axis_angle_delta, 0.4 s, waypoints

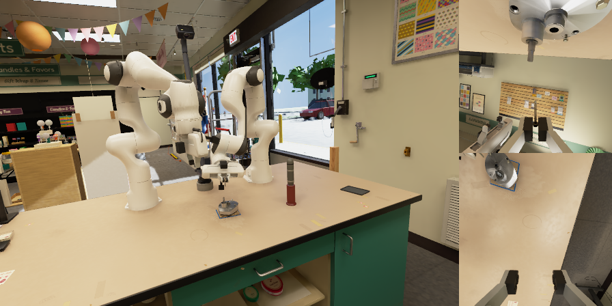R 522 -181 1049, 0 4 -100, 99 12 0, 42. L 372 -10 915, 92 -24 -32, 21 97 -11, 6. Camera 1318 -375 1227, -91 38 -18, 40 91 -7

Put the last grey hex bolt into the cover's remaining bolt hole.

right position: 0.0 0.0 0.0; rotation: -0.91 -0.30 -0.28 0.4
left position: -3.4 -1.5 -5.9; rotation: 0.68 -0.16 -0.72 8.6; gripper: 0.0
